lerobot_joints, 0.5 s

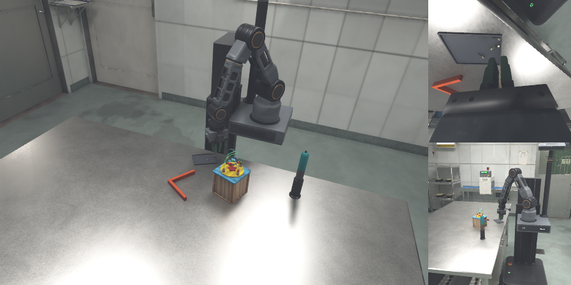R joints 122 27 133 12 20 -89, -103 -286 57, 5 -6 -100, 71 71 -1, 8. Torso joints 480. Base. Camera 270 -1441 872, -27 80 -54, 94 35 5
{"j1.pos": 121.9, "j2.pos": 26.6, "j3.pos": 133.0, "j4.pos": 12.5, "j5.pos": 19.8, "j6.pos": -88.5, "grip.pos": 9, "t1.pos": 480.0, "forward.pos": 0.0, "left.pos": 0.0, "turn_left.pos": 0.0}

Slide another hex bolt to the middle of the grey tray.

{"j1.pos": 122.0, "j2.pos": 31.4, "j3.pos": 132.3, "j4.pos": 14.6, "j5.pos": 16.0, "j6.pos": -93.1, "grip.pos": 10, "t1.pos": 480.0, "forward.pos": 0.0, "left.pos": 0.0, "turn_left.pos": 0.0}
